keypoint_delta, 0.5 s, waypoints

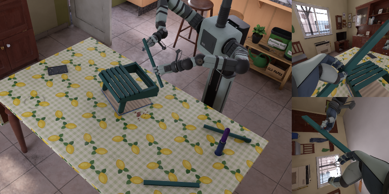R 61 1024 1521, -75 46 -48, 4 -69 -72, 50, tips 13 8 104, 20 70 105, 6 71 105, -8 33 55. L 136 1051 1352, -40 69 60, 87 8 49, 5, tips 14 -32 103, 19 -51 105, 5 -50 104, -8 -36 47. Base. Camera 1449, 5 69 73, 100 -7 0

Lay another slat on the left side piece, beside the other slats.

R543467475476439462529442463t500500500i500500500m500500500r500500500 L477454515450472494466475491t501485494i500507498m500508496r500501501
